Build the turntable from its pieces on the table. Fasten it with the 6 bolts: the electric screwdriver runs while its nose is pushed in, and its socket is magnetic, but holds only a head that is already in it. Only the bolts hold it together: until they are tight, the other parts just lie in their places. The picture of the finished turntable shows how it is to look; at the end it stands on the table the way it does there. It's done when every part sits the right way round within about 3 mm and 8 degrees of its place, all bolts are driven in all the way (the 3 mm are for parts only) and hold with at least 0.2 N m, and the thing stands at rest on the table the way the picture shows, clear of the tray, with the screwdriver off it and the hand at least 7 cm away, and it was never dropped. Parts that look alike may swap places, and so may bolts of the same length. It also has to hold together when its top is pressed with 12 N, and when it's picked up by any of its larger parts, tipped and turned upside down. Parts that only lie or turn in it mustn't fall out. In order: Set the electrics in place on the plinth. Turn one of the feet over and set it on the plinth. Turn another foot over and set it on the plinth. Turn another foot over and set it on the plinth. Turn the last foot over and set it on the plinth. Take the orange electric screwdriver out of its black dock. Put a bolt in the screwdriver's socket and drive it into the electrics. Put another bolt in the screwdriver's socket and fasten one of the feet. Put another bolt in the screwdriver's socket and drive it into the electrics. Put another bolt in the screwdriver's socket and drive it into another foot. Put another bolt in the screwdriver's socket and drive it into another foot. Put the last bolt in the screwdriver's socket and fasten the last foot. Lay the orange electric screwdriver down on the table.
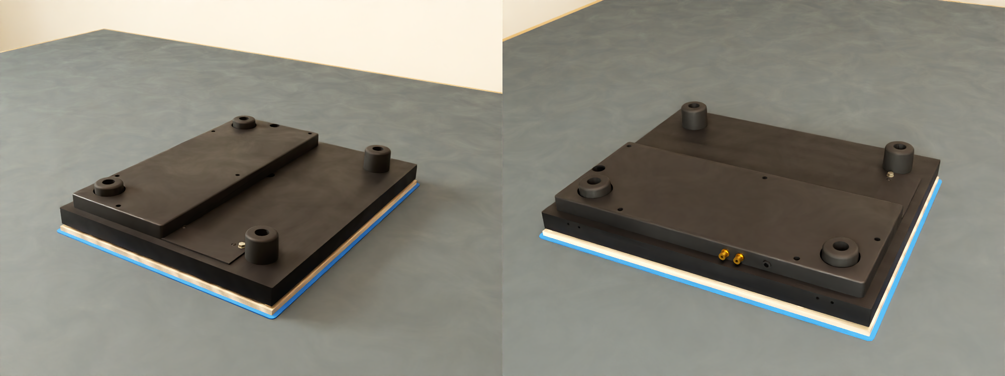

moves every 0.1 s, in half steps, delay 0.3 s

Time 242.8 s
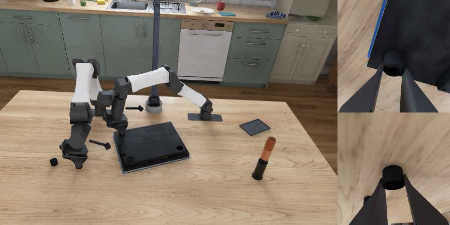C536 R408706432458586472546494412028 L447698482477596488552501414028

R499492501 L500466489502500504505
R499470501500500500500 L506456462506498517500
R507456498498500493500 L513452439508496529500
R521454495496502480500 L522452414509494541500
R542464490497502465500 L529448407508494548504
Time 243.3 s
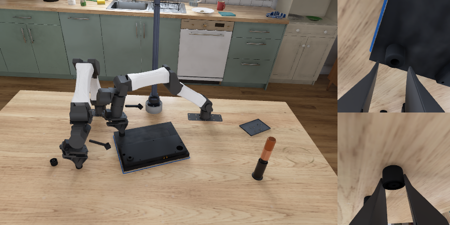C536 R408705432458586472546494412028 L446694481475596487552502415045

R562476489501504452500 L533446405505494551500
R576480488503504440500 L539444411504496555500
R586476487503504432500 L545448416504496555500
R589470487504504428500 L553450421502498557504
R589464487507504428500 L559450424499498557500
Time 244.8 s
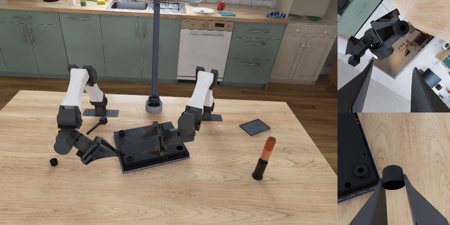C536 R456676425580559486507468406028 L477664425402514490516551415056

R527482500504496484500 L480504498
R523486502501498493500 L484502499
R517490502 L489500498
R514492502
R510492504
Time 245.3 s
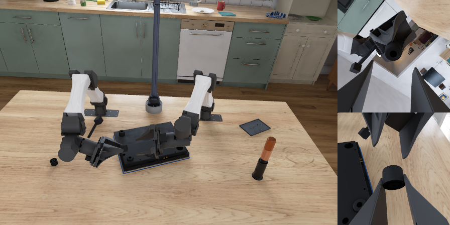C536 R464668423593536493504473404028 L472665424401512492513551415056

R506492503
hold
hold
hold
hold
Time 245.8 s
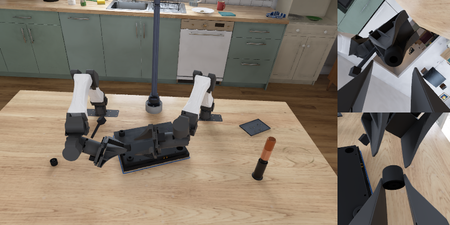C536 R466668424594535494503474404028 L471665423401512492513551415056

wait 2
L496504499
L489506500
L482510502501502499500
L479508502
L482504499
L483502498
L486502498
L489504498
L493504499
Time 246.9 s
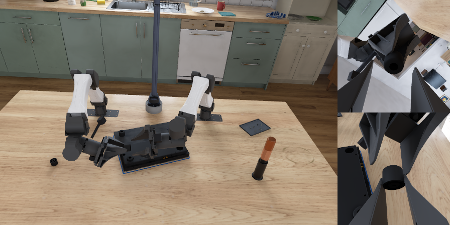C536 R466668424594535494503474404028 L468666424401512493512551415056

hold
L496504499
hold
hold
hold
hold
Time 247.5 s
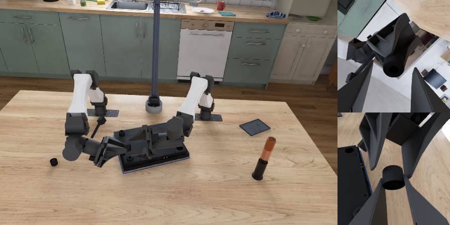C536 R466668424594535494503474404028 L466666423401512493512551415056

hold
hold
L496500502
L496494502499498501485
hold
L499496501500500500484
L499494504500500500500
L497494503500500500495
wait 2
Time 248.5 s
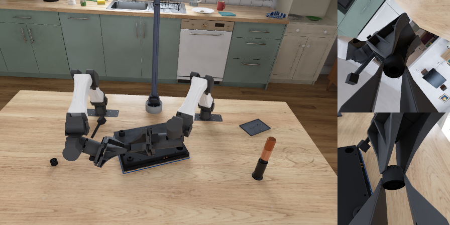C536 R466668424594535494503474404028 L466666423401512492513551415028

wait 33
R501492501497500500522
R501494501 L497494503499500501500
R496500502500500500500 L504494504
R476506500 L523496502500498497500
R459512497502502504500 L529500507504496493500
R442518495498506514500 L529508510508490486500
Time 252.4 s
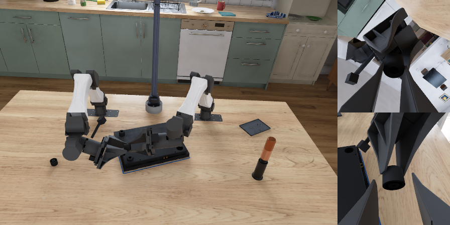C536 R466668423594535494503473404050 L466665423401511492513550415028

R435528497495510528500 L526520519513484474500
R431542504495512541500 L535532527515480463500
R425550510494512554500 L548540536518478454500
R414552516493512561500 L557544550520480445500
R403550519494510565500 L566542558522480441500
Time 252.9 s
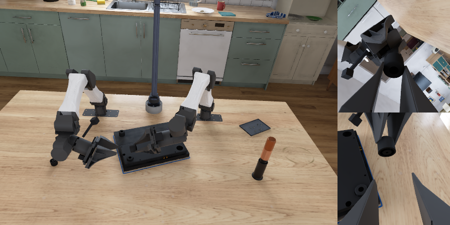C536 R454672423588547489502472404050 L472669426404526486527554420028

R396548521497510565500 L573538562520482437500
R393544518497508565504 L580532560517484437500
R389540520497506565500 L587526562517486437500
R389532520498506564500 L589522560519488441500
R388528519500506562497 L587522556520490443500
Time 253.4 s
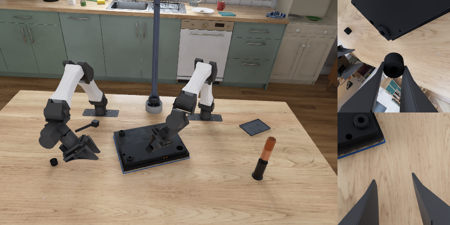C536 R431685427550584479509471405050 L488681439432571480564544437028

R388524519501506561500 L581518551520492445500
R389520517503504562500 L571512544516494453500
R393516518504504561500 L561508537514496458500
R404510515504504552500 L552508532514498464500
R416504515505504545500 L539512525512500473500
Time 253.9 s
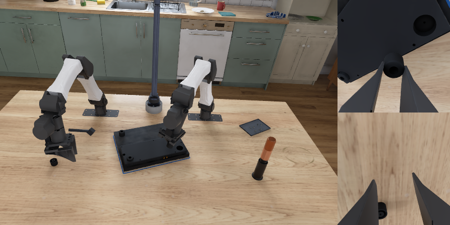C536 R404694431498598478518479404051 L509687453477597491585516450028

R427500511504504539500 L523520513506500484500
R442502509504504531500 L509524505
R462508509502502521500 L501524501
R478514507502502513500 L500522503
R487518505 L499516501
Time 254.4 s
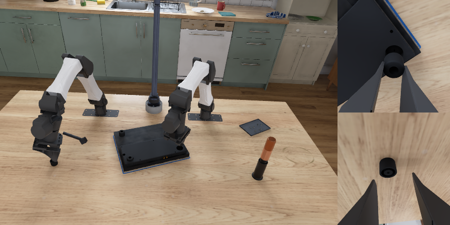C536 R382696434458589483522491403051 L519690459500600499587500451028

R493516502 L500514500
R497516500501500501500
R499514501
hold
R500508503
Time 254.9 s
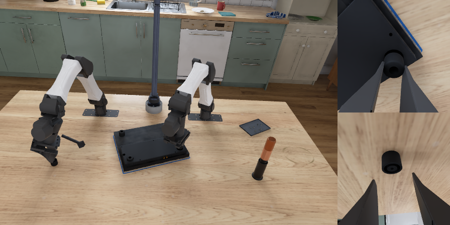C536 R378699435452586484521494403051 L519694459500600499587500451028

hold
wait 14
L499504501499500499500
L499506501
L500508500
L500510500
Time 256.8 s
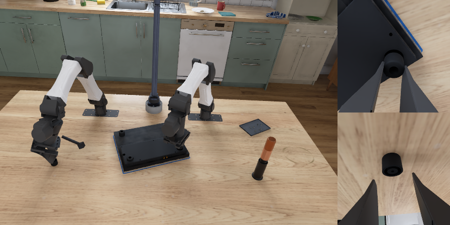C536 R378700435451586484521494402051 L519694459500600499587500452028

L499512501
L501512501
L499508501
hold
hold
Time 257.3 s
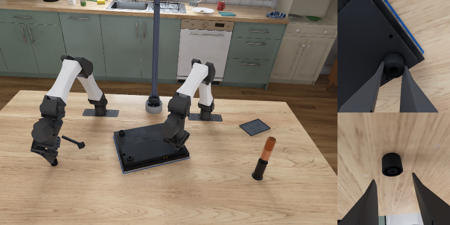C536 R378700435451586484521494402051 L519697459500600499588499452028

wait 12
L500504500
L500508500
L500514500
L503516500
L501514501
L501512501501500499500
L503512500
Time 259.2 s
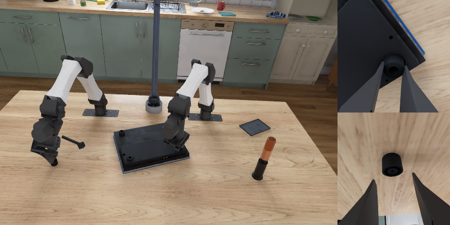C536 R378700435451586484521494402051 L520698459500600499588499452028

hold
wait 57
R499506501
R501514501
R504522501501498499500
R501524501
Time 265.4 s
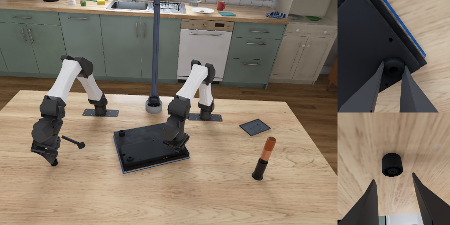C536 R378700435451586484521494402051 L520700459500600499588499452028

R504518498
R499514499
R499512501
R503512500
R503512503
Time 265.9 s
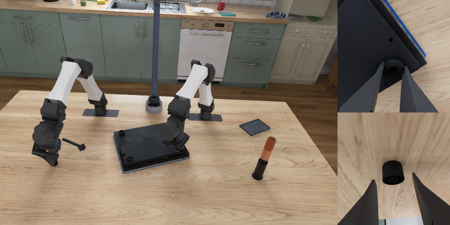C536 R379704435452586484522494403051 L520700459500600499588499452028

hold
hold
R501504499500500500474
hold
hold
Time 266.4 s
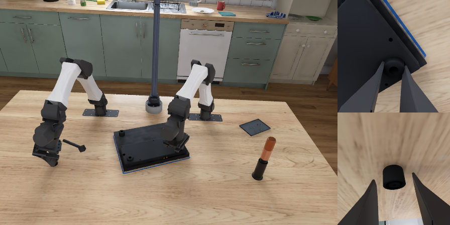C536 R379705435452586484522494403051 L520700459500600499588499452028

hold
R501504501503500500495
hold
hold
R499504501500500500500
hold
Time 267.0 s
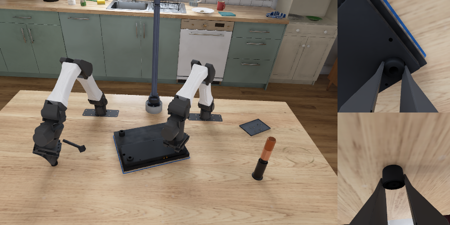C536 R379705435452586484522494403028 L520700459500600499588499452028

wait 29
R501494501 L503506500501500499514
R500472500 L500506500500500500512
R510456498497500494500 L500494500
R536452487492498482500 L503472497
R560464485492496468500 L493456490496500507505
R584480482493496455500 L468462476491500522500
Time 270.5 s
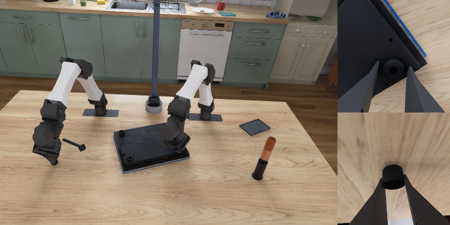C536 R379703436452587485522495403028 L519700459500600499587500451040

R603486483495496446500 L449472467486502536507
R612482481495496441500 L435476456482504546500
R615478481495496438500 L424470446478506556509
R614474483496496439500 L418464441477508560500
R615468481497496438500 L415458438477510566500
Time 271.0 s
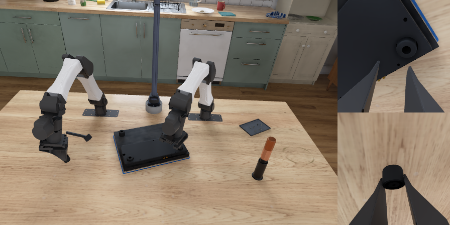C536 R398697432485597480520483404028 L512693455483598493586511451044

R612464478499494439500 L415458438479512567500
R611460480500494438500 L421456438479514567505
R611454483502492436500 L424450438477516566500
R607450484503492438500 L434446442478518562500
R601446482503490438500 L444444448480520557500
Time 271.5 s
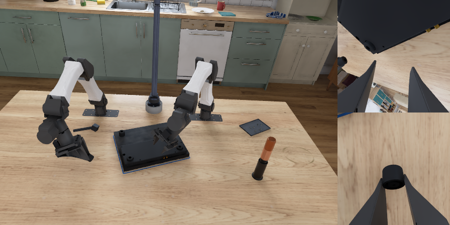C536 R426689428537590478512471405028 L492684440434573480567543439054

R593444482505490439500 L457446455482520552500
R580448487505490445500 L469450463482520543500
R568452492505488453500 L472458474483520533505
R556458495506488462500 L464470489487518523500
R545464498504490469500 L460486493492512514500
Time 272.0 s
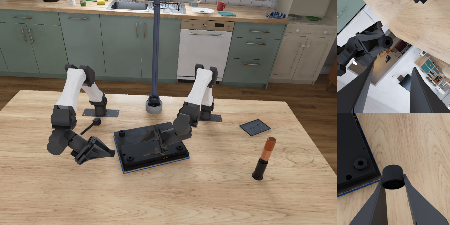C536 R451677424580559485503471404028 L477670426405527483530555422054

R537472501503492479500 L464498494496506507497
R528480502501496487500 L467504497
R524490500 L473506497500500500500
R518496501 L477506498
R514494502 L484504499
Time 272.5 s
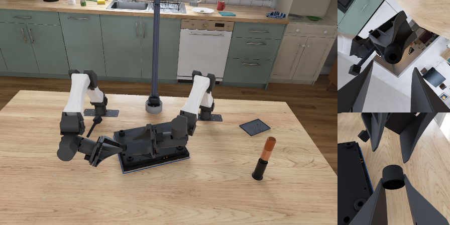C536 R463667424593535493503473404028 L469665424401512492513551415056

R510492504 L490502499
L494502497
hold
hold
hold
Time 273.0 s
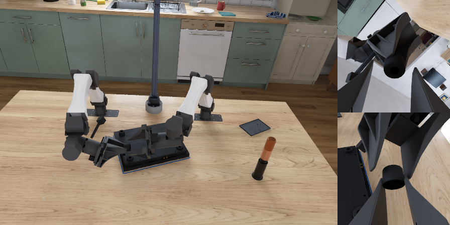C536 R466667424594534494503474404028 L465665423401512492513551415056

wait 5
L497504500501502499485
hold
hold
hold
L497504500500502500485
hold
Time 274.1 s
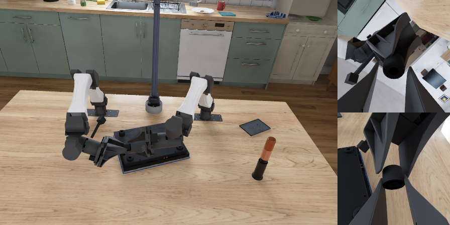C536 R466667424594534494503474404028 L465665423401512493513551415041

L494504503500502500495
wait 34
R501494501497500500522
hold
R503498503500498500500
R490502502501500501500 L507502504499500499500
